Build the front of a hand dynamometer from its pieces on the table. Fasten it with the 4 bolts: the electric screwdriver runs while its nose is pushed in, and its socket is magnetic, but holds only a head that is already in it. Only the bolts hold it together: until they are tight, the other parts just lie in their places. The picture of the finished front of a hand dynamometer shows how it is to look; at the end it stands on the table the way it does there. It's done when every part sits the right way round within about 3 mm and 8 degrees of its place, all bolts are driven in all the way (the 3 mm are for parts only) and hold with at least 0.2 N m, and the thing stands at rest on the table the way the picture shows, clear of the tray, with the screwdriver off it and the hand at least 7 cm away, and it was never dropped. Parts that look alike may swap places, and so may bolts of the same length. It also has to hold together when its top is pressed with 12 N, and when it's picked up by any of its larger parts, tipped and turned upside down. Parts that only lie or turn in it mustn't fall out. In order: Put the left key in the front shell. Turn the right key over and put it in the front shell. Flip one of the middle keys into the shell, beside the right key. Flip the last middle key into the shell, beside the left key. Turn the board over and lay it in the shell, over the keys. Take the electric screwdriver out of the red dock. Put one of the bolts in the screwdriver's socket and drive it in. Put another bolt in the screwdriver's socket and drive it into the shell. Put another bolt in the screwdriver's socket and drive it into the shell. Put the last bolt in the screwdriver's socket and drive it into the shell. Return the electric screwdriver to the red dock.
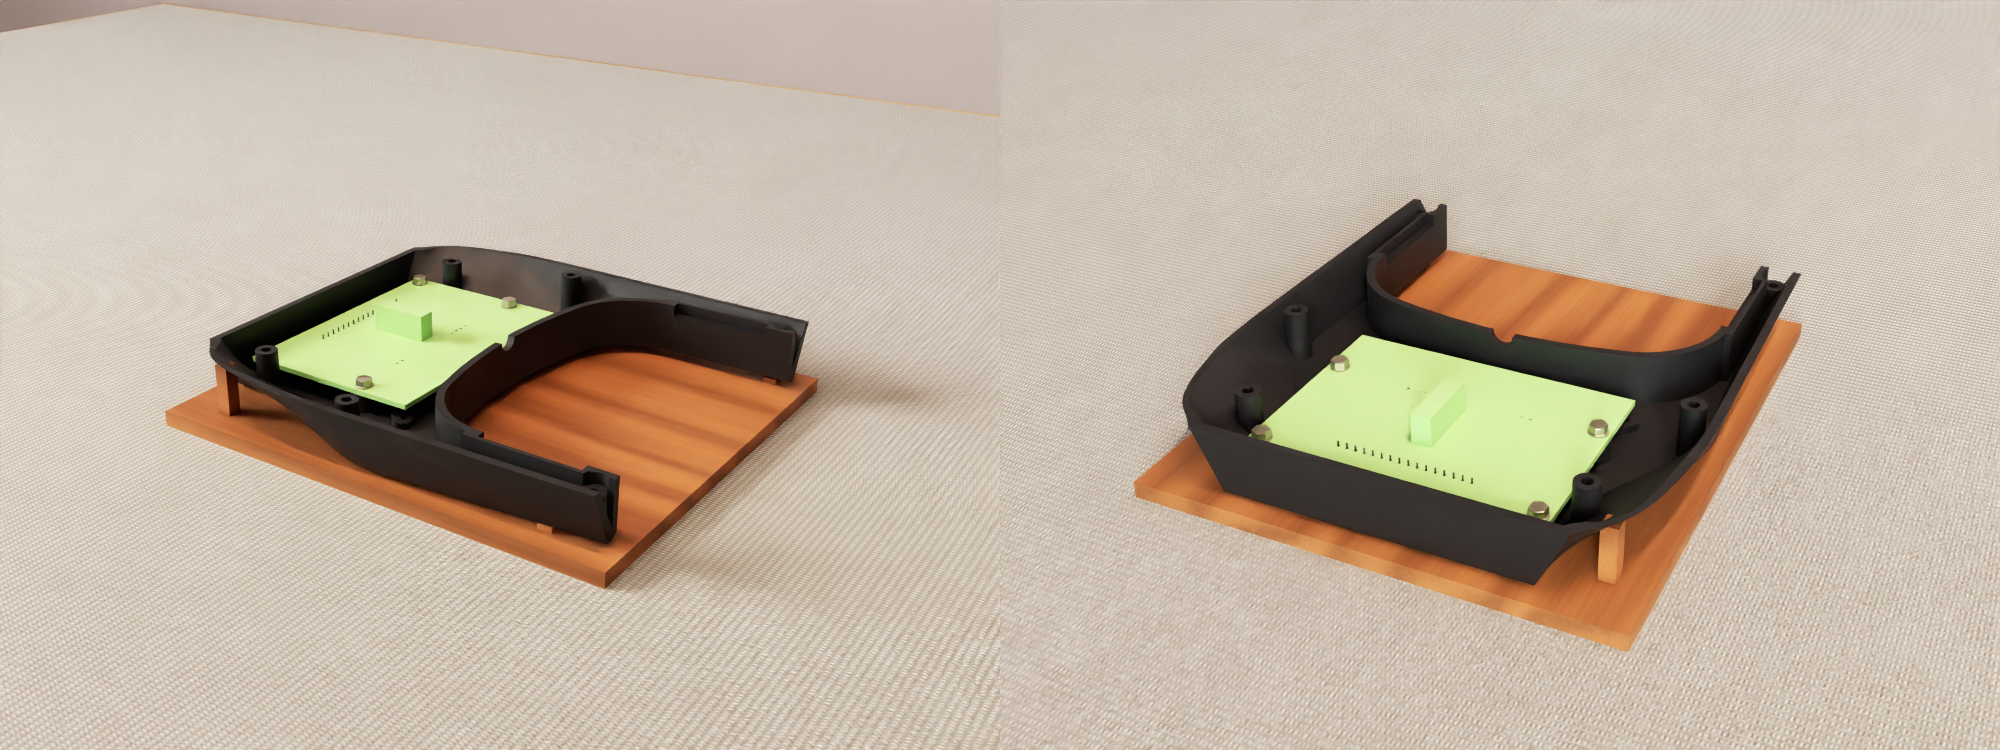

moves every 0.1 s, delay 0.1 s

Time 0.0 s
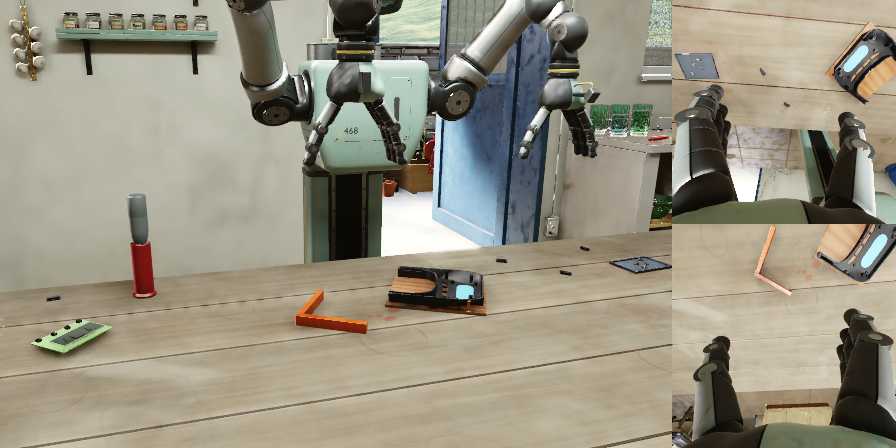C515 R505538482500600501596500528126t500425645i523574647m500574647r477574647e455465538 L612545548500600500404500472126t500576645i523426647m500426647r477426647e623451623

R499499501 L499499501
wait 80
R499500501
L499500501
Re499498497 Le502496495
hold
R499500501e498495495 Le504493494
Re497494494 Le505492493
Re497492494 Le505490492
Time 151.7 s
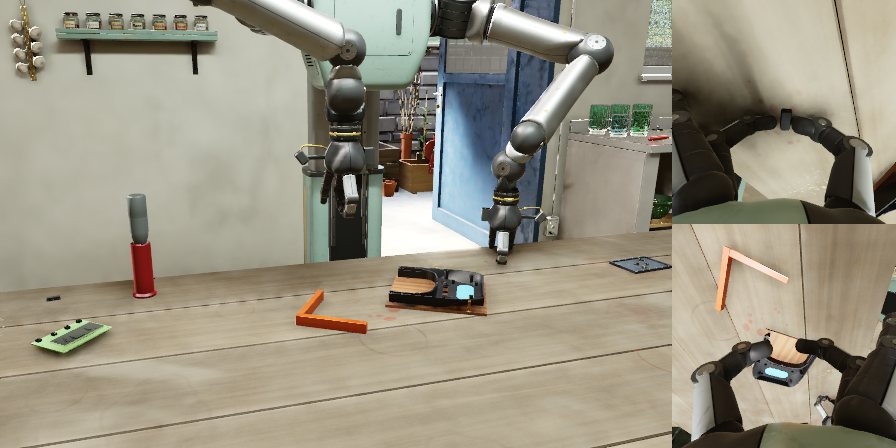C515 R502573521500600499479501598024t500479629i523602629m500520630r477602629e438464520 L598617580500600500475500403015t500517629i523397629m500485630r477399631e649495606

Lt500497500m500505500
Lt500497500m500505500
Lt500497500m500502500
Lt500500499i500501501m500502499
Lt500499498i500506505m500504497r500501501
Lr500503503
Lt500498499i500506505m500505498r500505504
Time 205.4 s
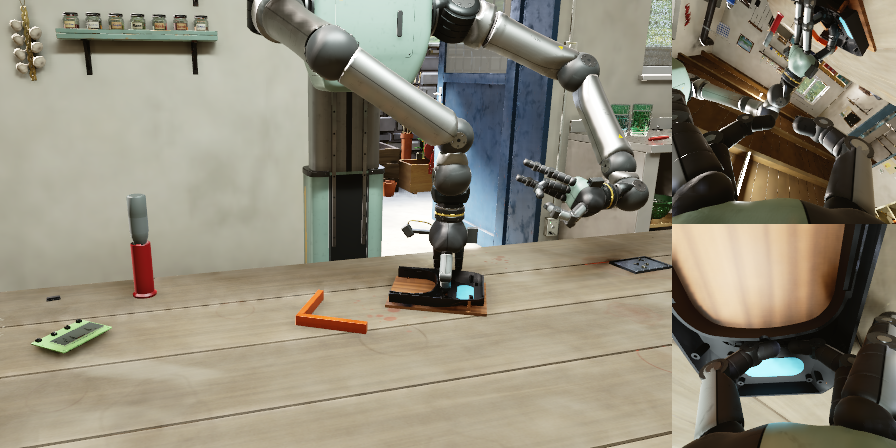C515 R555613528500600500523500597011t500485629i523600632m500514631r477602629e495496530 L608573552404500471525550417018t500519629i523397629m500483631r477397629e651505628

R499485501t500497500i500501499m500503500
R499482501m500499500
R499485501t500501500
R499492501
hold
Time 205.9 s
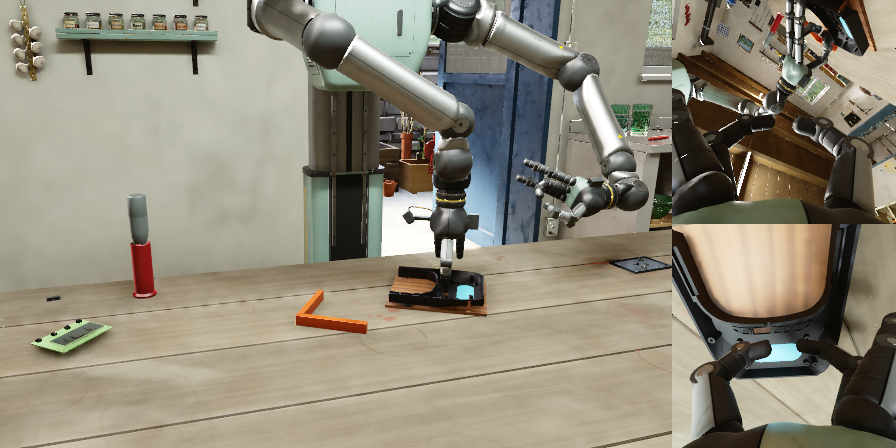C515 R555606528500600500523500597025t500478629i523602629m500521631r477603629e494491528 L608573552404500471525550417018t500519629i523397629m500483631r477397629e651505628

hold
hold
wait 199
R498496500
R497490500
R493485499
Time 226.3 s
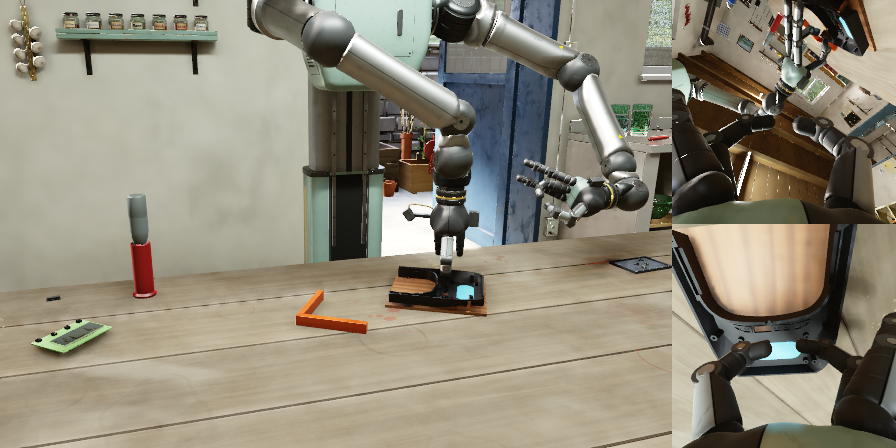C515 R555605528500600500523500597025t500478629i523602629m500520631r477603629e493490527 L608573552404500471525550417018t500519629i523397629m500483631r477397629e651505628

R484483496500498500500
R473483492500497500500
R462488489500496500500e468484487
R453493486500495500500
R450496485500495500500
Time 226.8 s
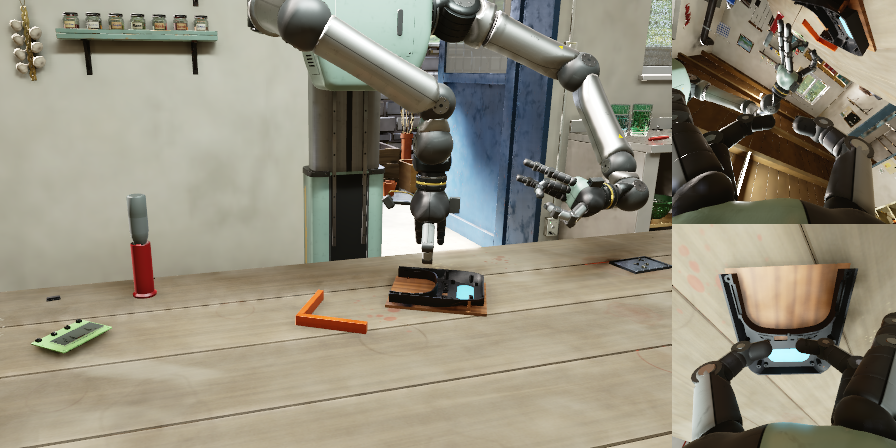C515 R542597524500600500518500598025t500478629i523602629m500520631r477603629e483483522 L608573552404500471525550417018t500519629i523397629m500483631r477397629e651505628

R450497484500495500500
R450498484500494500500
R449498484500495500500e460489497
R449498484501495500500e458493500
R451498484501495500500e455500503
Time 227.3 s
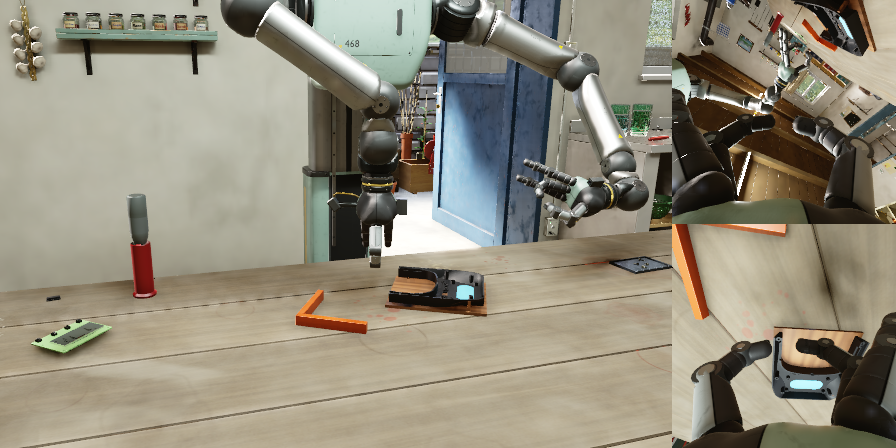C515 R515596515500600500508500600025t500478629i523602629m500520631r477603629e459477518 L608573552404500471525550417018t500519629i523397629m500483631r477397629e651505628

R448499483500495500500
R450498484500494500500e457499508
R450497484500494500500e457501511
R449498485500495500500
R449498485499495500500e463500514
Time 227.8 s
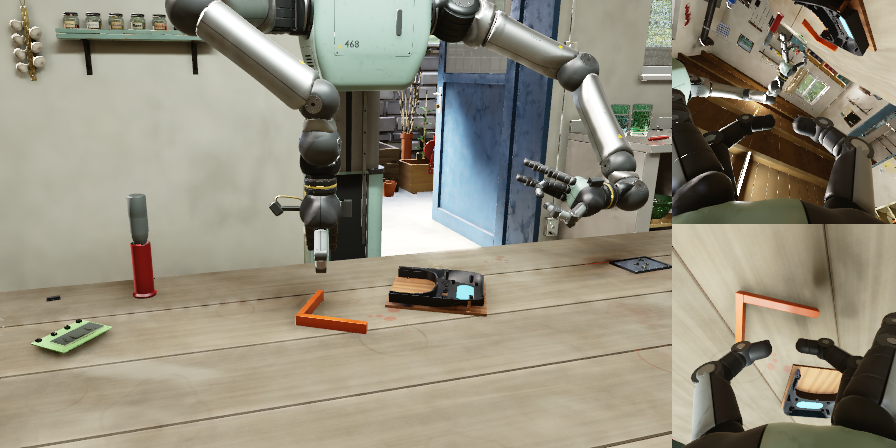C515 R488595506500600501497499600025t500478629i523602629m500520631r477603629e434477521 L608573552404500471525550417018t500519629i523397629m500483631r477397629e651505628

R449497484499495500500e464502516
R450499485500495500500
R450499485500495500500
R451498483500495500500
R451498483500495501500e478503515
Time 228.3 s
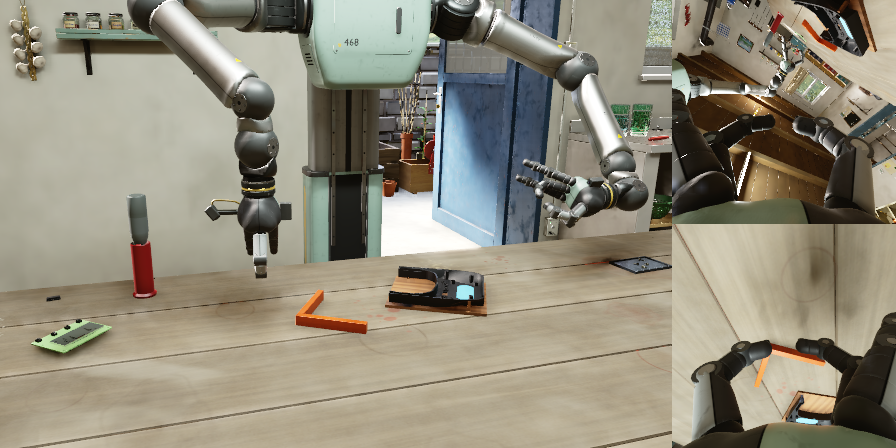C515 R461594497500600501488500599025t500478629i523602629m500520631r477603629e414476530 L608573552404500471525550417018t500519629i523397629m500483631r477397629e650505627

R450497484500495501500
R449497485500495500500
R451497484499494500500
R451498485499495500500
R451498485500495500500
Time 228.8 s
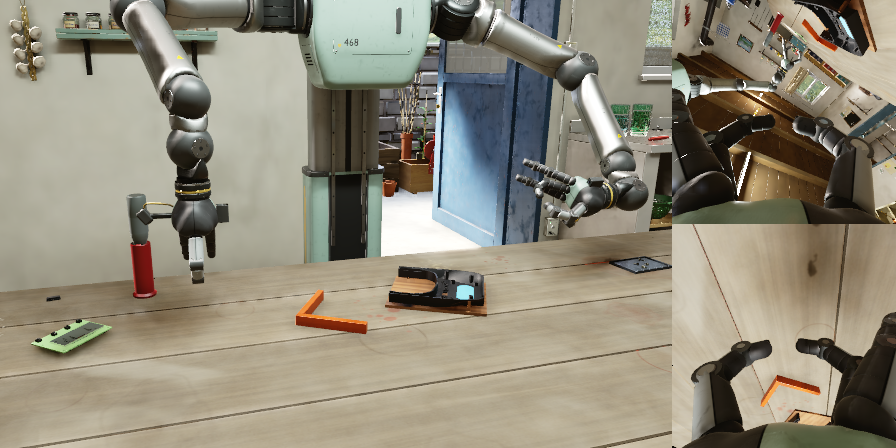C515 R437593488500600501479499598025t500478629i523602629m500520631r477603629e404476538 L608573552404500471525550417018t500519629i523397629m500483631r477397629e651505627

R450499487500496500500
R449500489500497500500
R448501493500498501500
R449501494
R448501495
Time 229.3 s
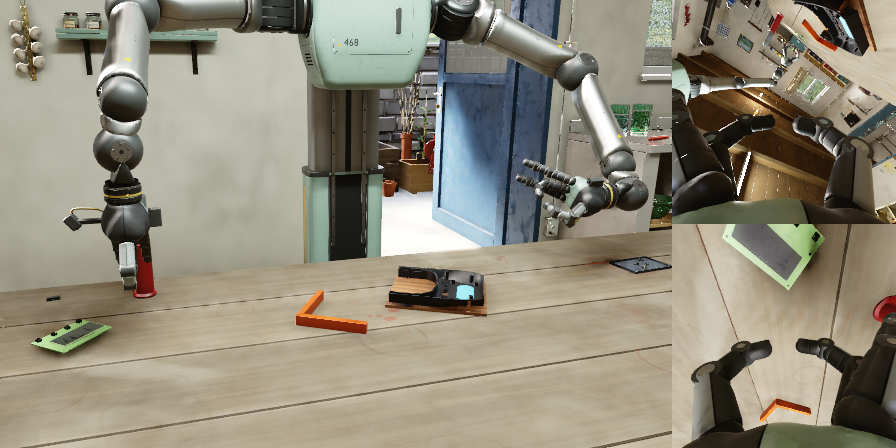C515 R407594481500600501472499596025t500478629i523602629m500520631r477603629e400476541 L608573552404500471525550417018t500519629i523397629m500483631r477397629e651505627

R449502495499500500500e501514500
R450503498
R450503503
R451503509
R454505519
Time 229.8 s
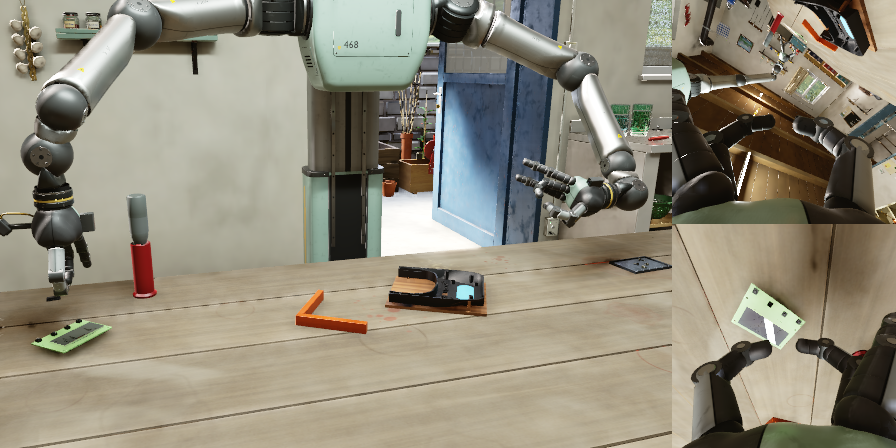C515 R379595480500600501472499596025t500478629i523602629m500520631r477603629e401482541 L608573552404500471525550417018t500519629i523397629m500483631r477397629e651505628

R456505526
R460505529
R468505532
R479505534
R489504537
